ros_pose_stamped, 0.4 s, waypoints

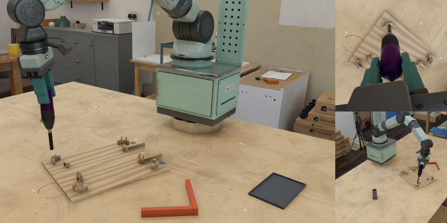R 557 -150 221, -16 0 -99, -85 -51 14, 34. Camera 1094 614 485, -78 -53 -33, -57 82 2
pose: {position: {x: 0.5568, y: -0.1498, z: 0.2215}, orientation: {x: 0.868, y: -0.491, z: -0.067, w: 0.040}}
gripper: {position: 0.0345}

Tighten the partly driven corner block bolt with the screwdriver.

pose: {position: {x: 0.5491, y: -0.1681, z: 0.2225}, orientation: {x: 0.871, y: -0.488, z: -0.054, w: -0.023}}
gripper: {position: 0.0000}
